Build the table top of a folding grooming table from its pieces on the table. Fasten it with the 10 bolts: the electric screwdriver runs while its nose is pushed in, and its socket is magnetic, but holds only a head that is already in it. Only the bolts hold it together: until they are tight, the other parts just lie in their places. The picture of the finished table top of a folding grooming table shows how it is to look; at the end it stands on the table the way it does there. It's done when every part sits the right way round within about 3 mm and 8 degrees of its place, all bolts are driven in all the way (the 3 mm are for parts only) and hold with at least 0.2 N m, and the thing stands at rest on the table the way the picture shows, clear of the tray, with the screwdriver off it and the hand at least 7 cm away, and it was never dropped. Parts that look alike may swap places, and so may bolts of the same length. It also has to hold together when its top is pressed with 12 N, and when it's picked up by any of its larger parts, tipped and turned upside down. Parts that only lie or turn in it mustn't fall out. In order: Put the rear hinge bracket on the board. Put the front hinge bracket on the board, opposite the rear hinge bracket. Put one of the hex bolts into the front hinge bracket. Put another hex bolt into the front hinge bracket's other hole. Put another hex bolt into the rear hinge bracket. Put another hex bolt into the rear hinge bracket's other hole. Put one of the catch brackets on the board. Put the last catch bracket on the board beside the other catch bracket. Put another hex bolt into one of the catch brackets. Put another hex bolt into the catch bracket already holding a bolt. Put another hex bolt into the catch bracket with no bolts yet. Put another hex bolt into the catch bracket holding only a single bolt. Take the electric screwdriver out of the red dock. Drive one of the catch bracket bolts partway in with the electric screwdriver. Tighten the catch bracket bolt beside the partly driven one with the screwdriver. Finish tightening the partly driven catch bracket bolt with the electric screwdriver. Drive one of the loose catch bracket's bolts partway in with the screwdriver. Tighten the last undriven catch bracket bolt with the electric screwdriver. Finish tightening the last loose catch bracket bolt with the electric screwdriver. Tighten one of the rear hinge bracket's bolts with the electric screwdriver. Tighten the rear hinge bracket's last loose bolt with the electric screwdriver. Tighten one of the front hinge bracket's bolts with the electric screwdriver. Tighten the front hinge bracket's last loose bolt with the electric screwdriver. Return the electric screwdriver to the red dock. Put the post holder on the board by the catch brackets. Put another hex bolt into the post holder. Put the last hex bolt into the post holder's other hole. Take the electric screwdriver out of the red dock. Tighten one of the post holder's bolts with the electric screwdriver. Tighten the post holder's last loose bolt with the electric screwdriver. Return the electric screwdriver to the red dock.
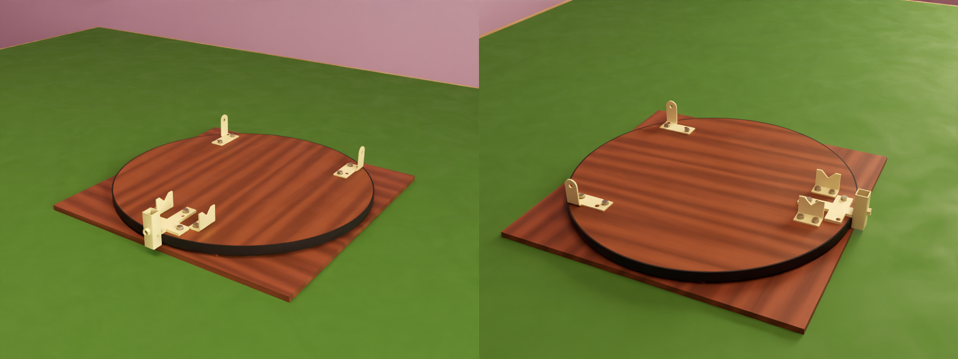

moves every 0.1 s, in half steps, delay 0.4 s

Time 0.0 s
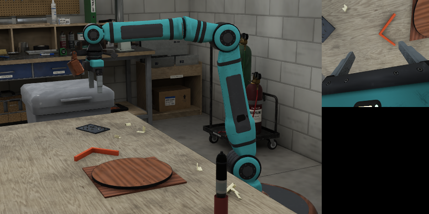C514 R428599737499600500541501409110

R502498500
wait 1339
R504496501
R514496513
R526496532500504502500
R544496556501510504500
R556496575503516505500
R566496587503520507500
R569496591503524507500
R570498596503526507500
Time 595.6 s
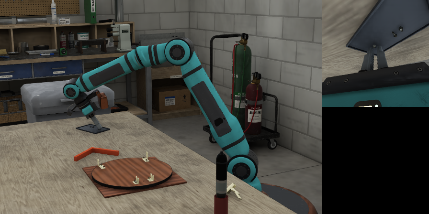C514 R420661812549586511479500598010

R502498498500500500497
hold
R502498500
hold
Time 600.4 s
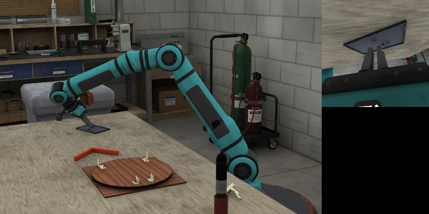C514 R408657813551576540439499579010

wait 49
R502498498502500498500
R502502498508500491500
R500508498514498480500
R500514498520498473500
R500514498522498474500
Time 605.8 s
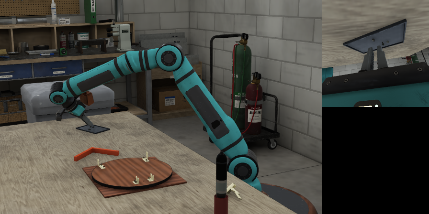C514 R408657813552576540439499579010

R502512498519500477500
R502510498516500481500
R500508500511500488500
hold
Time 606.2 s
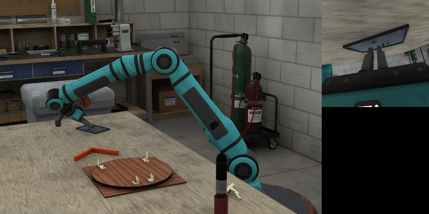C514 R408659813560565547438500579010

hold
R504496499500500500496
hold
R502496498500500500497
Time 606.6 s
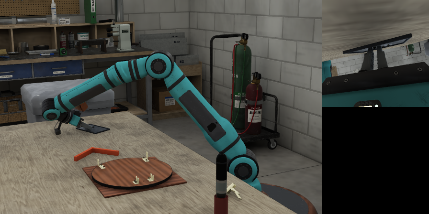C514 R408662813566553553438499578010

hold
hold
hold
hold
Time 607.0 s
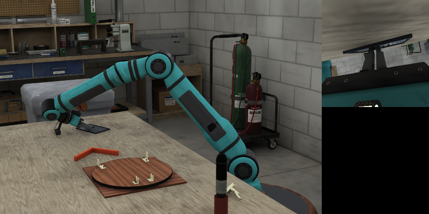C514 R408661813566553553438499578006

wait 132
R504490499498498500500
R505470493496496497500
R512448482491492496500
R520434461481486492500
R530434441474482489500
R538448424470478486500
R539468416470476486500
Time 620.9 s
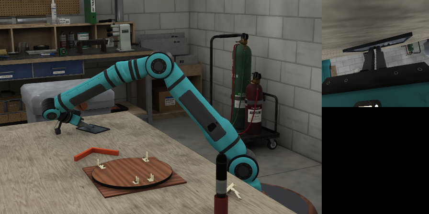C514 R408660813566553553437500578006

R540484414468474485500
R538490414468474485500
R537494416468474485500
R535496417470476486500
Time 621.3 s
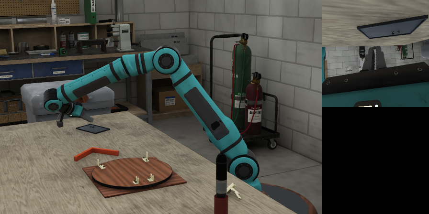C514 R412650805564556552431513571006

R537496420470474486500
R537496420470474488500
R539498420470472488500
R539498420470472488500
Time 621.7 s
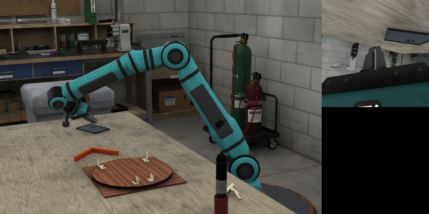C514 R419647787561561551422535551006

R538500422470472486500
R536496424470472486500
R535496426472472488500
R533496425472472488500
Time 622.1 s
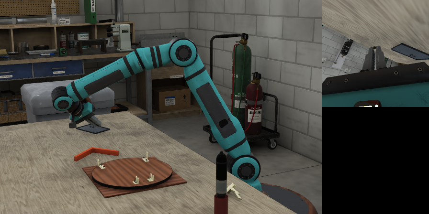C514 R426647772557565550418550529006

R533496425472470488500
R533498427472470488500
R535498427472470488500
R535496429474470489500
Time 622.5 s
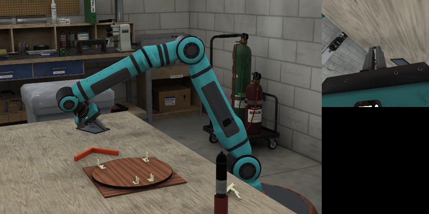C514 R432647758554569548420561503006

R535496429474468489500
R535496427474468489500
R535496427474468489500
R533496427476468489500
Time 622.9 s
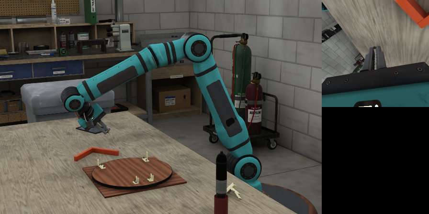C514 R438647744550573546428565476006

R533500429476466489500
R533500429476466489500
R532500431476466489500
R530498431475466491500
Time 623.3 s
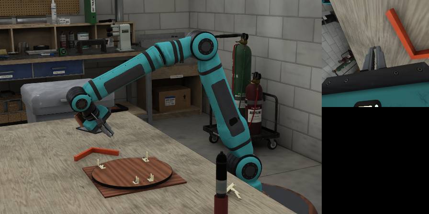C514 R443647732547576544439564454006

R532498431477466491500
R535498429478466489500
R532498431478466489500
R531498429478466489500
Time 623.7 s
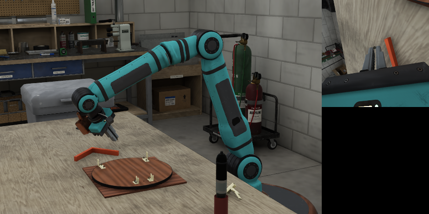C514 R450647717543580542459559431006

R533498429479464492500
R535496426479464492500
R536496424479464492500
R534496423479464492500
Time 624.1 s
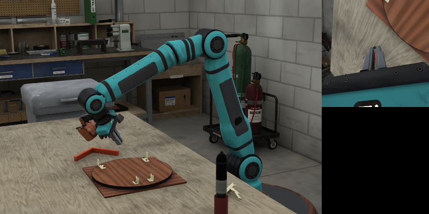C514 R456647703539583540480550416006

R533500425479464492500
R533500425481464492500
R533498425481462492500
R534496423481462492500
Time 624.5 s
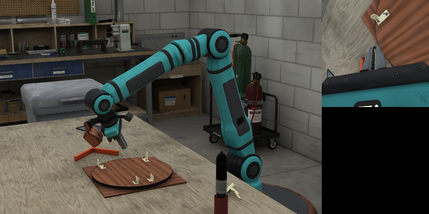C514 R462647689534586538504539408006

R536496422481462492500
R537498420483462493500
R539498418483462493500
R539498416483462493500
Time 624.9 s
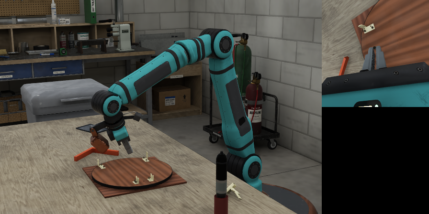C514 R467647677530588536526529408006

R541496417483462493500
R540498414485462493500
R540500412485462493500
R537510416487464495500
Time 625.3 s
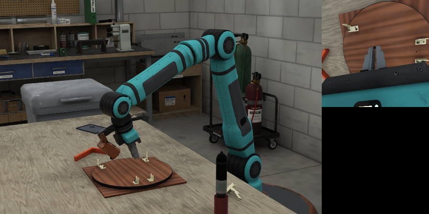C514 R474647659525591533553516416006

R530526433489468496500
R521542455491476496500
R510548480
R503538496
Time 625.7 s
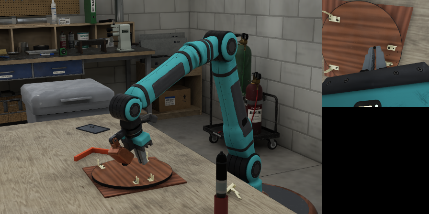C514 R482647643521593531573506431006

R500520502
hold
hold
hold
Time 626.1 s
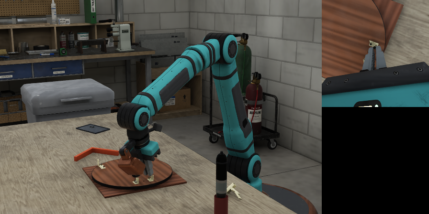C514 R486654633518594529583501444006

hold
hold
hold
hold
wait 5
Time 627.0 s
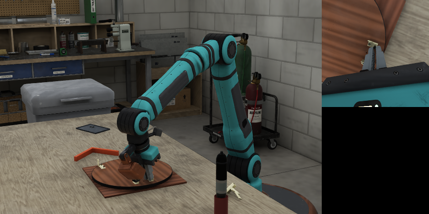C514 R486657632519594528583500444006

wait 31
R503498505500496500500
R505500505500492500500
R503502505
R502502502
hold
R502500500
R502502500
hold
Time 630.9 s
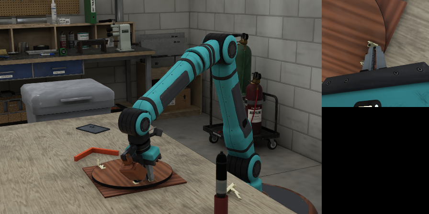C514 R486657633518594529585500447006

R500500502
hold
hold
hold
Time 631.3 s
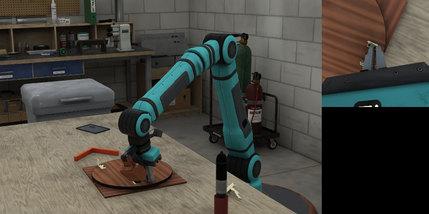C514 R486658633518594529585500447006

hold
hold
hold
hold
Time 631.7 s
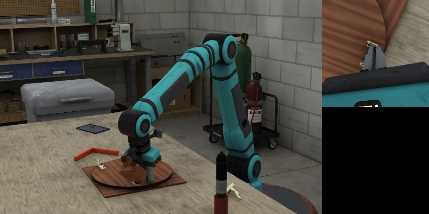C514 R486658633518594529585500447006

hold
hold
hold
hold
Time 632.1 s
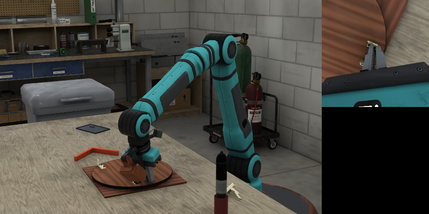C514 R486658633518594529585500447006

hold
hold
hold
hold
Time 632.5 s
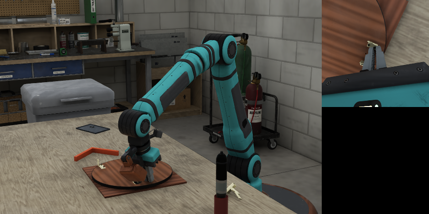C514 R486658633518594529585500447006

hold
hold
hold
hold
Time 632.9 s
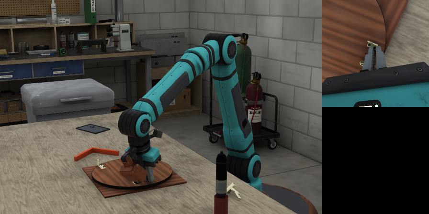C514 R486658633518594529585500447006

hold
hold
hold
hold
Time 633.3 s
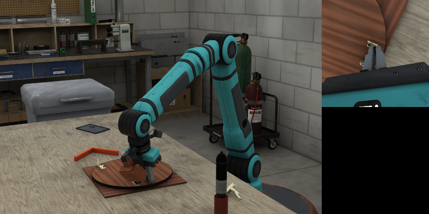C514 R486658633518594529585500447006

hold
hold
hold
hold
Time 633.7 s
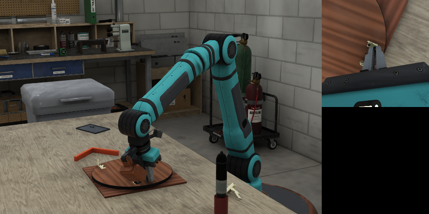C514 R486658633518594529585500447006

hold
hold
hold
hold
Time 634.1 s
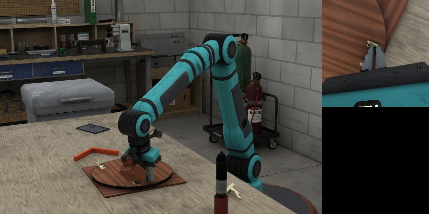C514 R486658633518594529585500447006

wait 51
R502498502498500500504
hold
R502492502
R502472502
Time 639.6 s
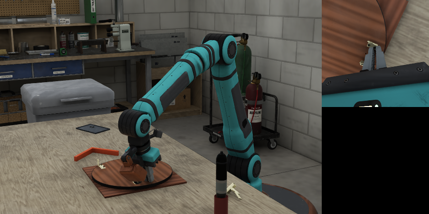C514 R486658633518594529585500447006

R502446498
R508420489499506504500
R515404478499510506500
R525392468498516508500
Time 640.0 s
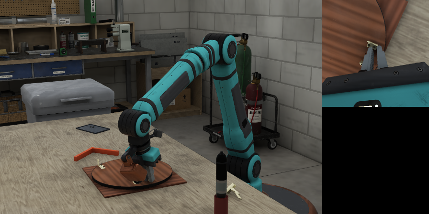C514 R486658633518594528585500447010

R530388463496518509500
R532388462496520511500
R533388460494520511500
R535392456494522511500
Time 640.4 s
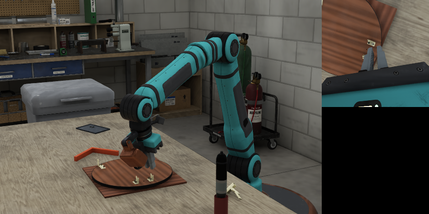C514 R488646631517595527583501445010

R537396450494522509500
R545404438494524509500
R553416427494524509500
R564434417492524511500
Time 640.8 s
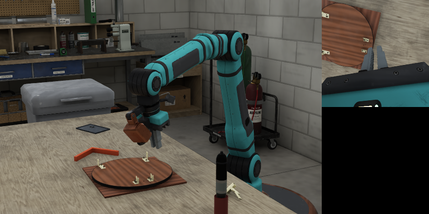C514 R493625623513596523576505435010

R571452410492524511536
R574472405492526509500
R575488401492526509500
R573496399490524508500
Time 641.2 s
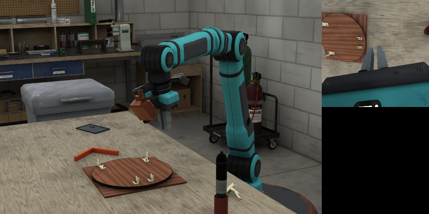C514 R501607611510598517564507424010

R575496401490524508500
R573498400491524506500
R571500402491522504500
R568506404491520504500
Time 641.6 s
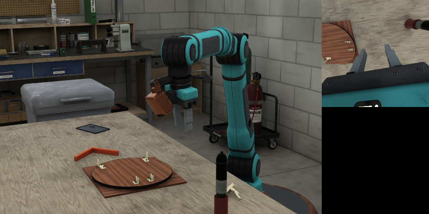C514 R516601591505599510549506413046

R565512411491518504500
R553526431493516505500
R536538454495514503500
R518544479
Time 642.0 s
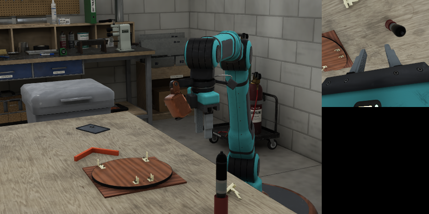C514 R529601572502600504535503406046

R507538493498504502500
R502522500
R502506502498500500500
R502498502
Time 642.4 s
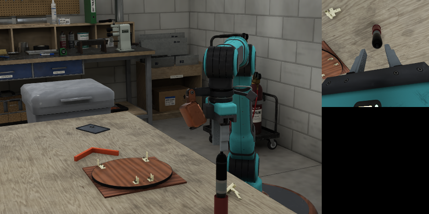C514 R538606560500600500526501404046

hold
hold
hold
hold
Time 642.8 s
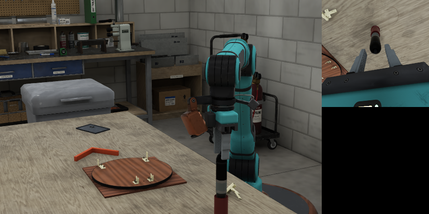C514 R539611559499600499525500403046

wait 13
R502504502
R502524500
R504546501
R504560501
R504560503
R501550504500502500500
